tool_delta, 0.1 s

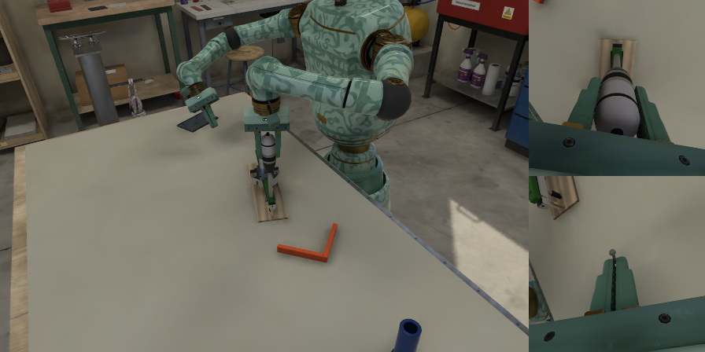R -221 692 1337, 40 76 -51, -90 43 -5, 2. L -17 560 911, 0 100 -1, -100 0 4, 36. Base. Camera 779, -3 57 82, 100 5 0

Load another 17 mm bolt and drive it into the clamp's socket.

R536483522504521476498 L500500503500500500465 B500500500
